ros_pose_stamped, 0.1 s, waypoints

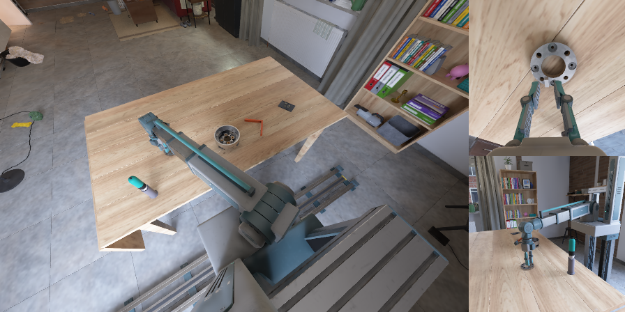R 690 242 50, -2 6 -100, -74 -67 -2, 26. Base. Camera 14 136 844, 45 -26 -85, -50 -87 0
pose: {position: {x: 0.6896, y: 0.2421, z: 0.0504}, orientation: {x: -0.913, y: 0.406, z: 0.021, w: 0.021}}
gripper: {position: 0.0263}
base: {forward: 0.0000, left: 0.0000, turn_left: 0.000}

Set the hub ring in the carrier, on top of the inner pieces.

pose: {position: {x: 0.6888, y: 0.2444, z: 0.0514}, orientation: {x: -0.920, y: 0.392, z: 0.000, w: -0.001}}
gripper: {position: 0.0293}
base: {forward: 0.0000, left: -0.0004, turn_left: 0.000}
